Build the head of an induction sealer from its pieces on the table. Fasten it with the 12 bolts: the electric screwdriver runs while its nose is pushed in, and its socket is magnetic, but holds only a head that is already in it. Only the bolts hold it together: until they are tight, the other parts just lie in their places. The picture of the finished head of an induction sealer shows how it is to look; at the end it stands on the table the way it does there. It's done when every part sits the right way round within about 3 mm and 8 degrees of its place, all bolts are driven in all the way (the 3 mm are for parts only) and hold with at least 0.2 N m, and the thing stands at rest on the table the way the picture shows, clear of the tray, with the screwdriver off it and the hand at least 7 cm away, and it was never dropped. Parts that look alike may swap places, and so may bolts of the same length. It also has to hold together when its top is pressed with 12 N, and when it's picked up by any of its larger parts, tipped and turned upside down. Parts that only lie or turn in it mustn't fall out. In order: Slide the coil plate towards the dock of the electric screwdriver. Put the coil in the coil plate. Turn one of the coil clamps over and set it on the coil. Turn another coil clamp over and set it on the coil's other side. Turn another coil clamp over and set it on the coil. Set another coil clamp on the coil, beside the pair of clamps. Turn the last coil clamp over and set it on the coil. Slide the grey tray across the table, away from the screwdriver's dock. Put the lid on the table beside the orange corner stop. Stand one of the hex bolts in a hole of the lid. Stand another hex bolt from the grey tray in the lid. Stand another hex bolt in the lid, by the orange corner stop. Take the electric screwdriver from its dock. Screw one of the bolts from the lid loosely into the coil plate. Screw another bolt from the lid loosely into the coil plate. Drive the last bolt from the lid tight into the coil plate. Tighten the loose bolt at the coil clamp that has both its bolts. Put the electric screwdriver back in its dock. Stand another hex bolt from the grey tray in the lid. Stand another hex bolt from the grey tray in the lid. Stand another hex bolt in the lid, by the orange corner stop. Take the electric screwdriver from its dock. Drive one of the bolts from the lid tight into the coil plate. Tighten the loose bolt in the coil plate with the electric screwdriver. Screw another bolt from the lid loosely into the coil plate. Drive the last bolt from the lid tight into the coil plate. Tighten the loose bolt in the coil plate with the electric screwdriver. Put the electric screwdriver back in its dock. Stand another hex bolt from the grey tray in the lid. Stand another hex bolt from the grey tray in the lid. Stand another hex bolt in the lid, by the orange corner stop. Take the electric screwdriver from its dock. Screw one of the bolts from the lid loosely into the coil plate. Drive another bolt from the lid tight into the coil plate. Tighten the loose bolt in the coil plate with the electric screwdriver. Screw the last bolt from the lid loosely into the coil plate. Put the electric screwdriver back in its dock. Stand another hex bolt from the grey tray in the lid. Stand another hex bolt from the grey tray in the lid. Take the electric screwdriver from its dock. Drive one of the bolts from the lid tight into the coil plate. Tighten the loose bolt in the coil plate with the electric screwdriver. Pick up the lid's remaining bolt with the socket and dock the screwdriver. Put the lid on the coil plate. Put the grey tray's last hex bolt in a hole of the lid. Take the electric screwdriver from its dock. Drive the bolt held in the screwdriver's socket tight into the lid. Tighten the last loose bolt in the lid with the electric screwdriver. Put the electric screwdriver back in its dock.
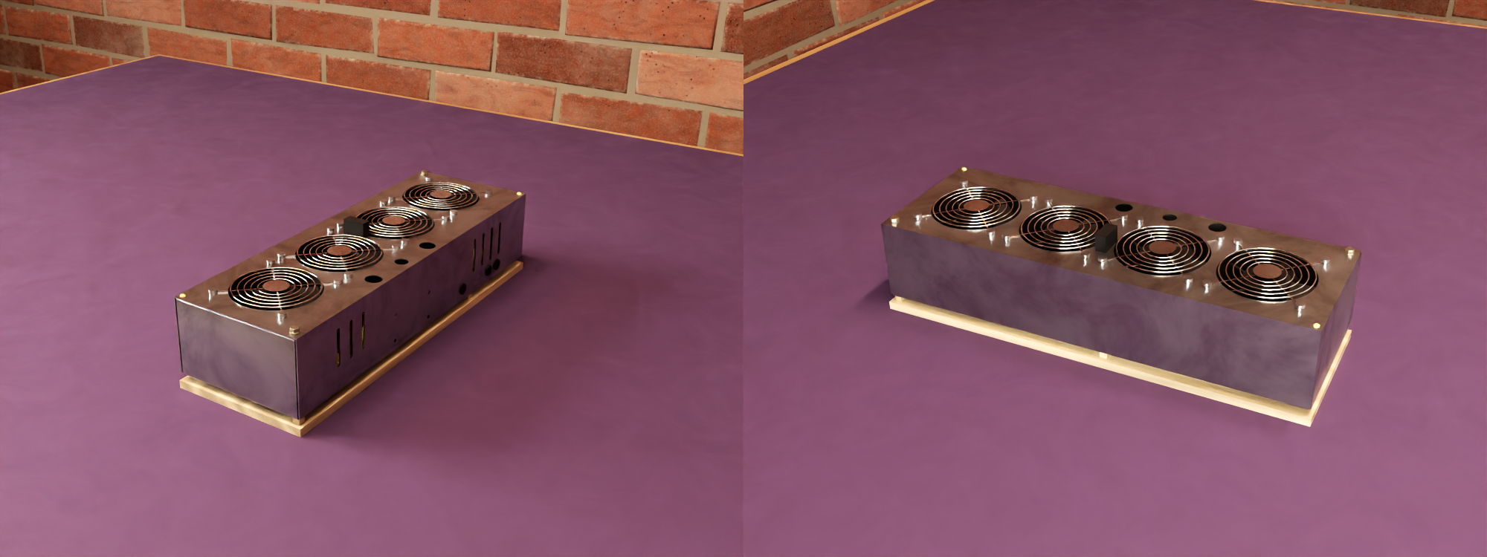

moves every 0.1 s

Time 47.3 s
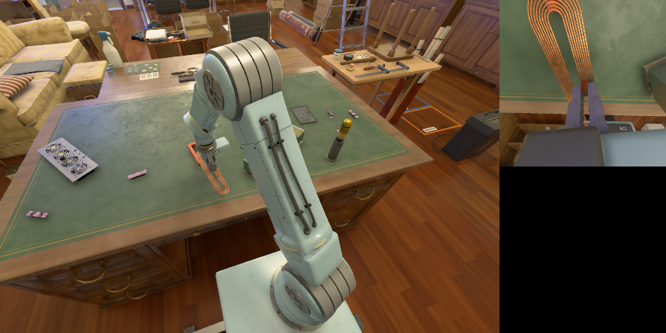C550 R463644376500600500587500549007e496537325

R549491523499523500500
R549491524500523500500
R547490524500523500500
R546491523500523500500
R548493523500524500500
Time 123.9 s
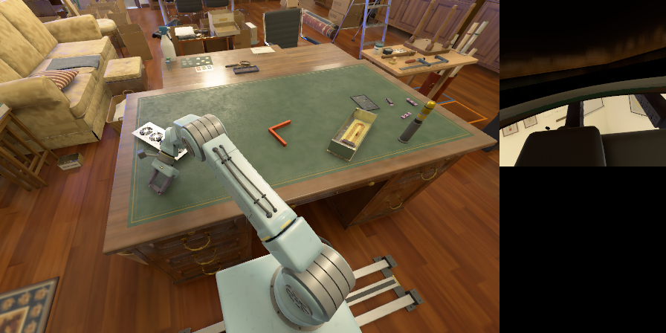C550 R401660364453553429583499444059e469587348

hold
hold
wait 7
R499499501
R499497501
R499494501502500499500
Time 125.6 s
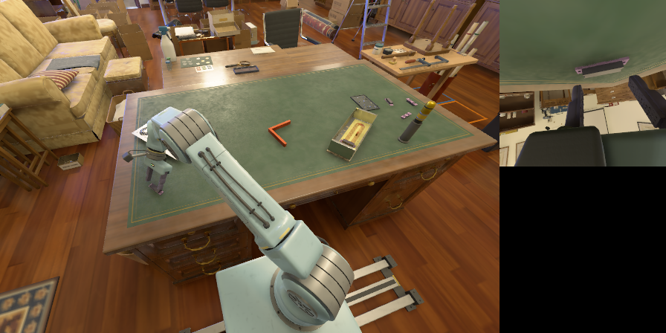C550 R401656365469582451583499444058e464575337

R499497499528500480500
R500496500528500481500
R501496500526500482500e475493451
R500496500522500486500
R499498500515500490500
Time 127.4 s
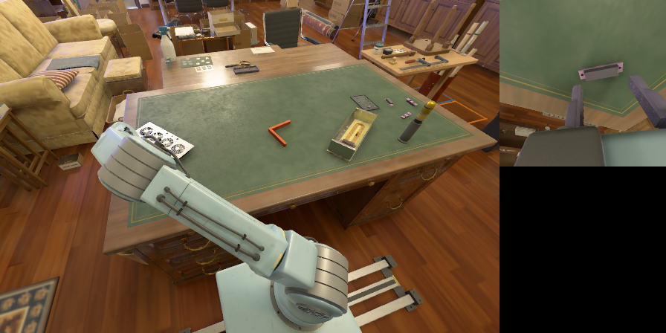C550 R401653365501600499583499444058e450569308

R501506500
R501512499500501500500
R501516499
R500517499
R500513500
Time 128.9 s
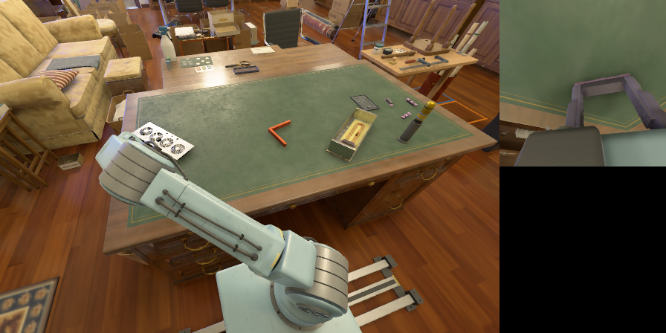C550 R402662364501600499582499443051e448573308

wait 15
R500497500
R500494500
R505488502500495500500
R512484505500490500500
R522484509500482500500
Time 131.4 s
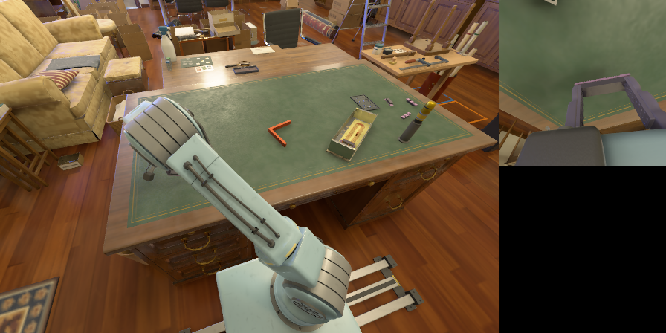C550 R424652373500600499600500506051e464556318

R540493517500464499500
R541492516500464500500
R542491516500465500500
R543490516500465500500
R542491516500465500500
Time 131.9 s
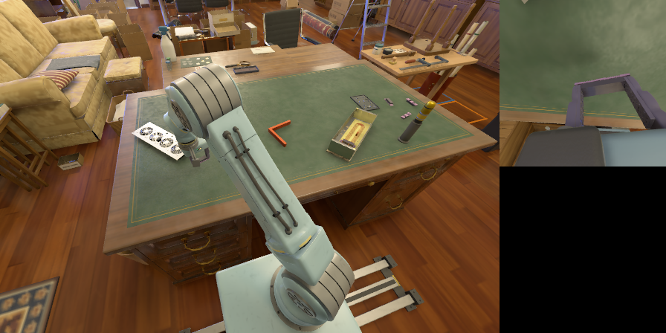C550 R446647382501600499574500567051e482547328

R542492516500465500500
R542492516500465500500e531490511
R543490516500464500500
R543491515500464500500
R542492515500465500500
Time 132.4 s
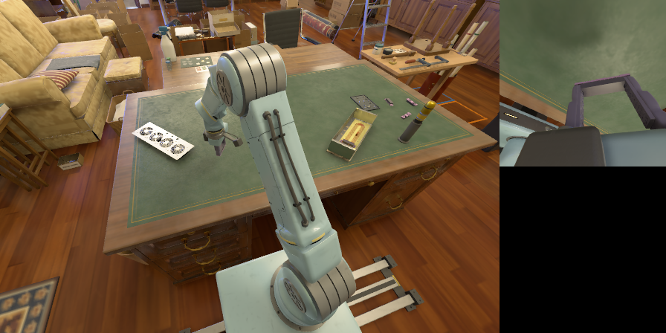C550 R469643390500600499516501599051e500541334

R541493516500464500500
R540493516500464500500
R540494516500465500500
R540494515500465500500
R539493514500466500500
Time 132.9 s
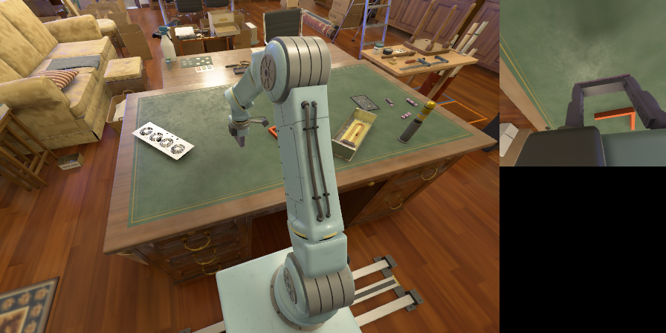C550 R491639399500600499451501587051e518540339

R536491513500468500500
R528492510500475500500
R519495507500483500500
R509498504500491500500
hold
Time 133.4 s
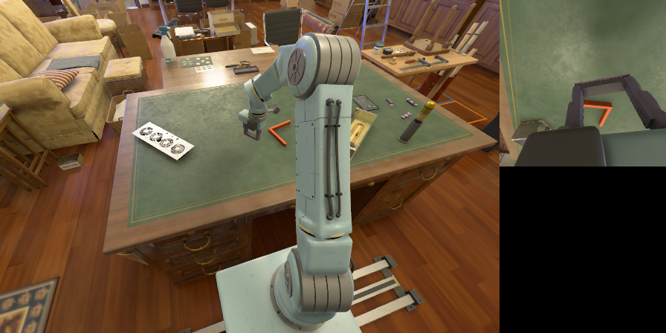C550 R504636404500600499421501561051e529540341

R500500500
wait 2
B500499500
B500494500
B500487500
B500479500
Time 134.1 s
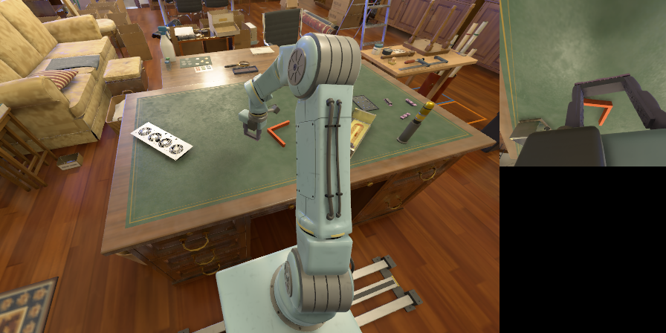C550 R505636404500600499420501560051e529540341

B500471500
B499464500
B499458500
B500452500
B500447500
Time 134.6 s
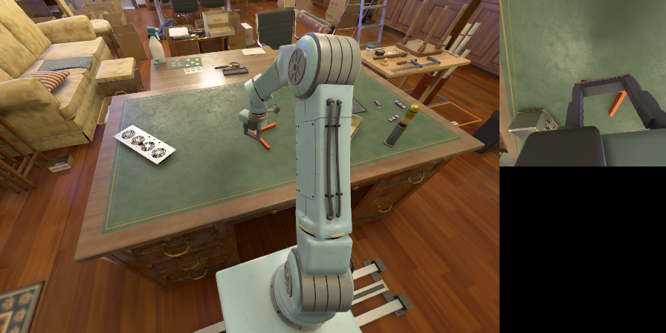C550 R505636404500600499420501561051e529540341

B500442500
B500439500
B500435501
B499433501
B499432500
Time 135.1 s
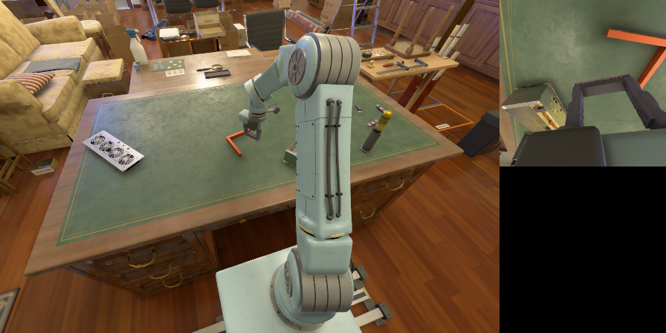C550 R505636404500600499420501561051e529540341

B500432500
B500431500
B499433500
B499435500
B500438500
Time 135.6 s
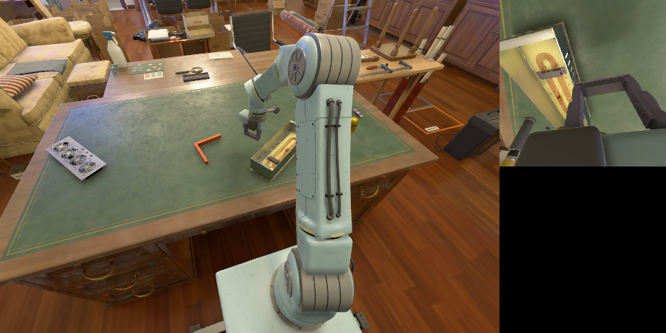C550 R504636404500600499420501561051e532540342

B500442500
B500447500
B500452500
B499457500
B499465500
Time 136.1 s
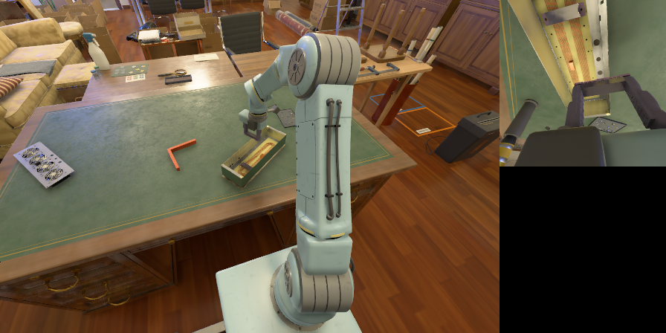C550 R504636404500600499420501561051e529540341

B500471500
B500478500
B500486500
B500494500
hold
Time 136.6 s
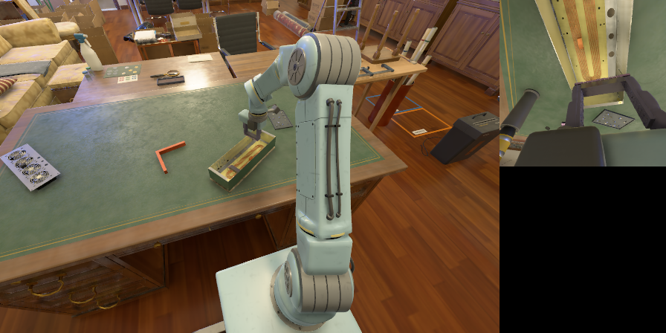C550 R504636404500600499420501561051e529540341

hold
hold
hold
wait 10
R501501500
R505506502
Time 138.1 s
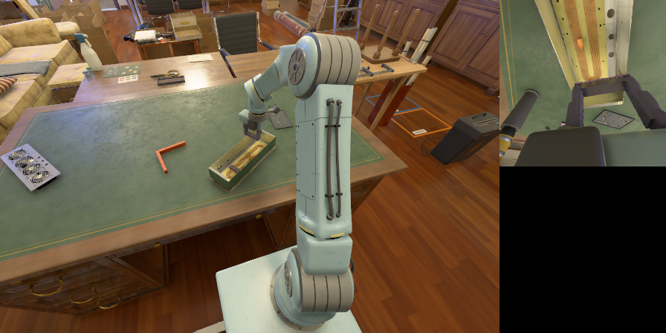C550 R505636404500600499420501561051e529540341

R508510503
R510512503
R509511502
R505506501
hold
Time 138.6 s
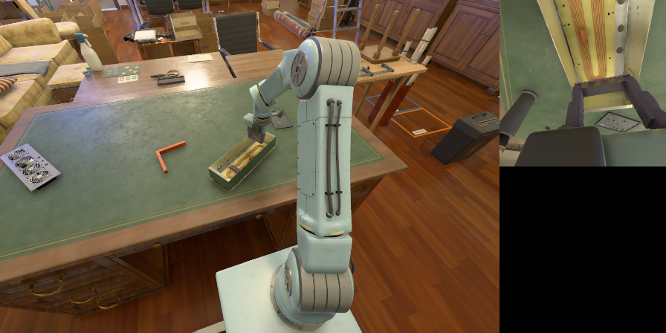C550 R509641405500600499420501561051e531542343

hold
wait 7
R500503500
R501509499
R501517499
R501524500500499500500
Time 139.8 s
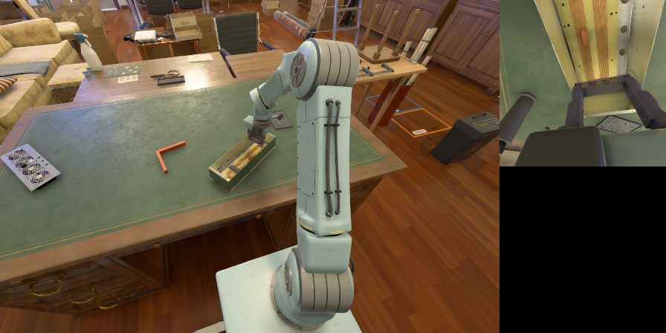C550 R509645405500600499420501561051e531543345

R500527501
R500525500
R500518500
R500511500
R500505500
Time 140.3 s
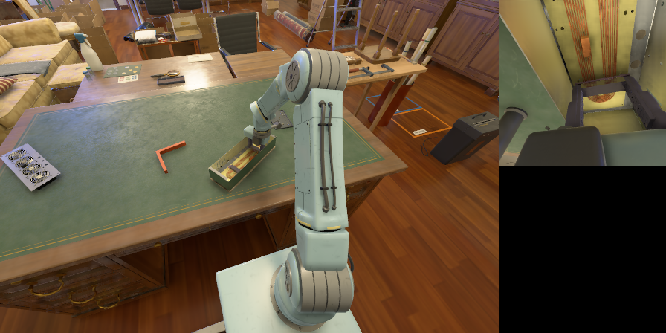C550 R509656405500600499420501560051e530549350

R500502500
hold
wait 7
R500501500
R500503500
R500504500
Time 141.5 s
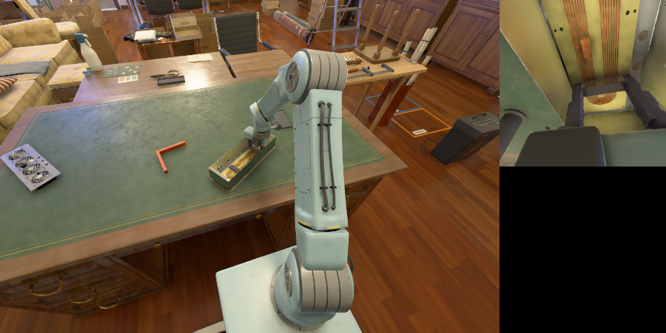C550 R509657405500600499420501560051e530549351

R500503500
R501502499
hold
R501501499
R501501499499500500500
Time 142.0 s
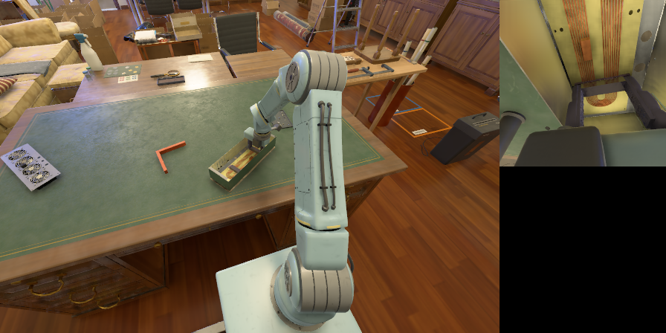C550 R509658405500600499420500560051e530550351

hold
R500500500
hold
hold
hold
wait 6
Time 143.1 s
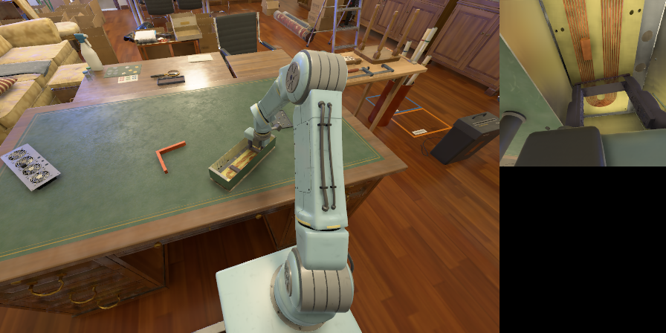C550 R509658405500600498420501560051e531550351

R500501500500500500515
R500501500500500500510
hold
hold
hold
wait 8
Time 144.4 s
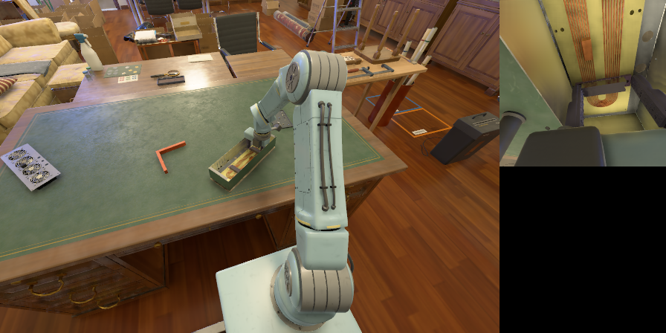C550 R509658405500600498420501560062e531550351

hold
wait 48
R499500500500500500496
hold
R499500501500500500490
R499500501500500500490
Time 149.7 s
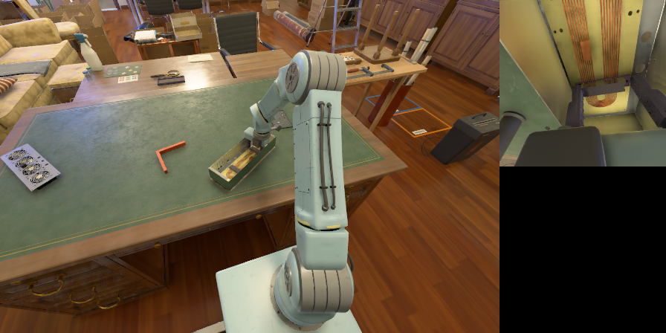C550 R509658405500600498420501560061e530550351

R500500500500500500490
hold
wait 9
R499499500
R498498499
R497497496
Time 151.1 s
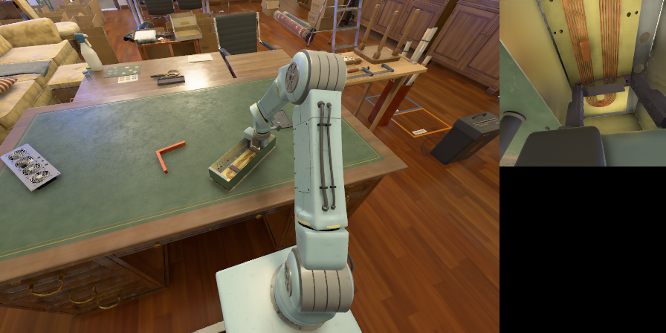C550 R509658405500600498420501560060e530550351

R495497493
R493498491
R493500490
R494501492
R495500494
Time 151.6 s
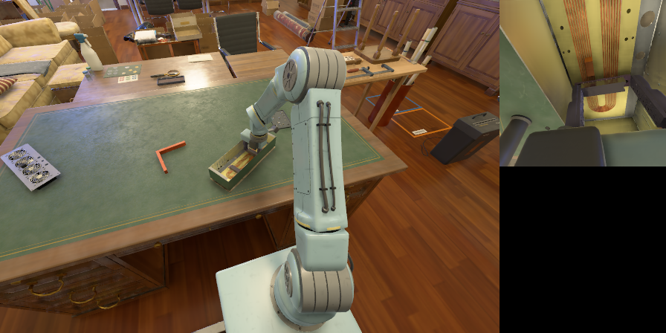C550 R506657400500600498420501560060e528547349

R497499496
hold
hold
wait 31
R499500499
hold
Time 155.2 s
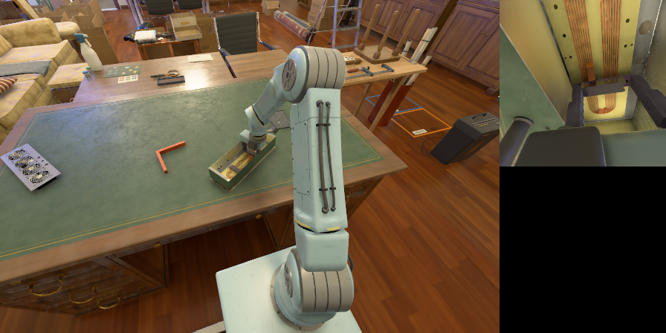C550 R505657399500600498420501560060e528547348

R499500499
R499500498
hold
R500500499
hold
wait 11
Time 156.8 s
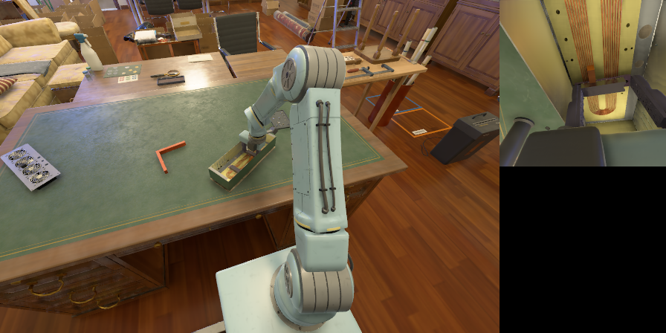C550 R504657399500600498420501560060e528547348

R502500502
R504500505
R508501509
R510501511
R510501511
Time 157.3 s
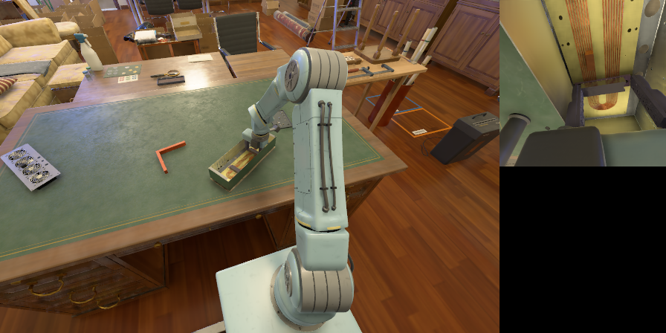C550 R507657402500600498420501560060e530548350

R508500508
hold
R501500501
hold
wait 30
R499500499
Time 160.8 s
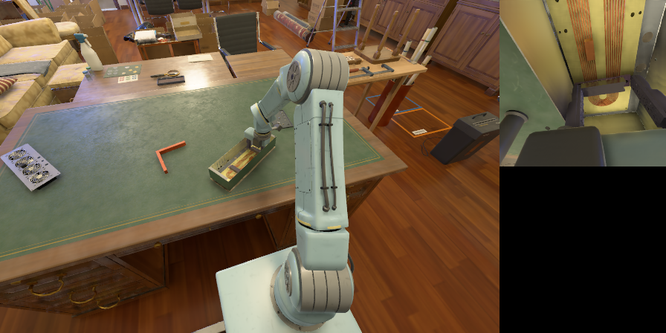C550 R509658404500600498420501560060e531549351

R497499497
R493499493
R490499490
R490499490
R493499492
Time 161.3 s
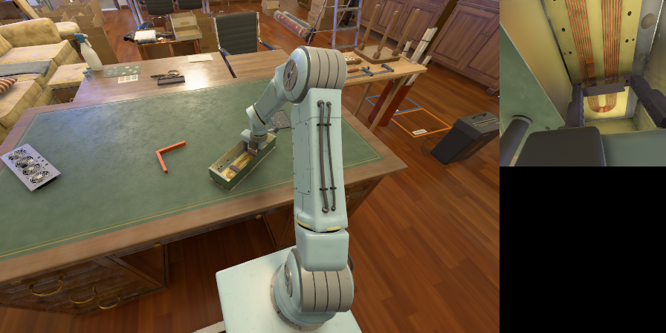C550 R505657400500600498420501560060e529547349

R495499495
R497500497
R498500498
R499501498
hold
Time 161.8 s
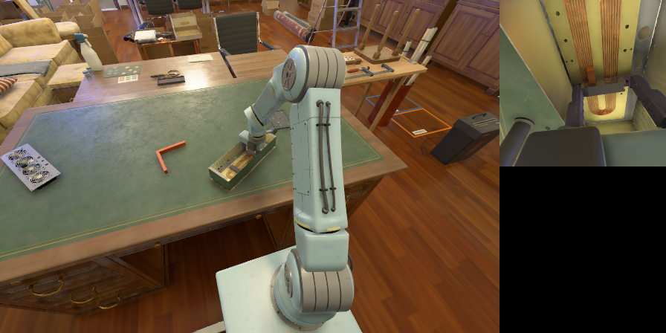C550 R504657398500600499420501560060e528546348

hold
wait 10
R501500501
R502499502
R504499505
R507500508
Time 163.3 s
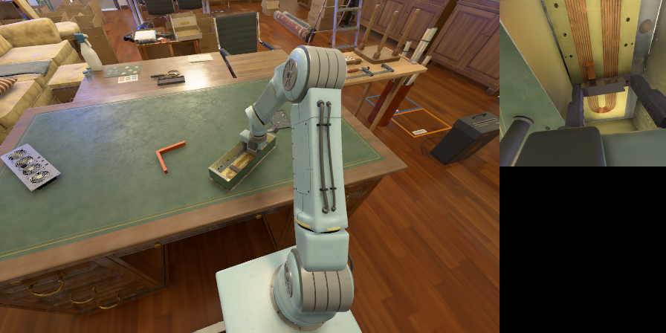C550 R505657399500600498420501560060e528547349

R510501510
R509500511
R508500509
R505501506
hold
